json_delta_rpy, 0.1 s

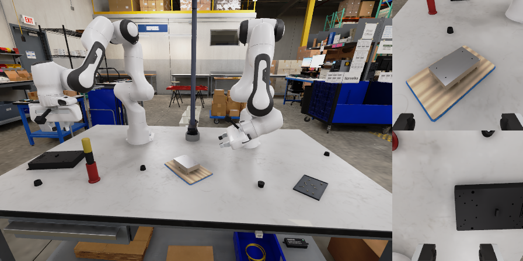R 434 -571 215, 0 0 -100, 12 -99 0, 40. L 377 169 151, 0 -91 -42, -100 0 0, 80. Camera 1169 94 487, -94 -6 -34, -6 100 1

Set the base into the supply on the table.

{"right": {"position": {"x": -8.4, "y": -17.4, "z": -9.7}, "rotation": {"roll": 0.2, "pitch": -0.2, "yaw": 0.4}, "grip": 0.45}}
